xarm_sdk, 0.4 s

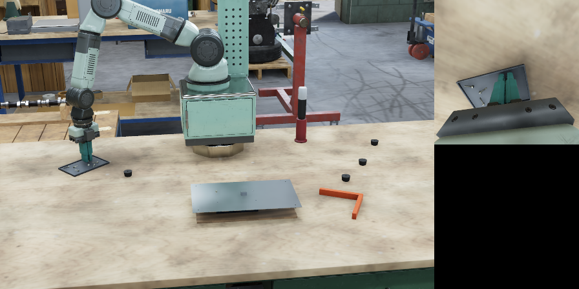R 59 -472 16, 0 0 -100, -60 80 0, 6. Camera 2013 -197 838, -92 9 -38, 10 99 -2
arm.set_servo_cartesian([59.1, -471.8, 16.4, 179.9, 0.1, -143.2])
arm.set_gripper_position(54)

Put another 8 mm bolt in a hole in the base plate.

arm.set_servo_cartesian([65.5, -466.3, 19.3, 179.9, 0.2, -143.2])
arm.set_gripper_position(34)
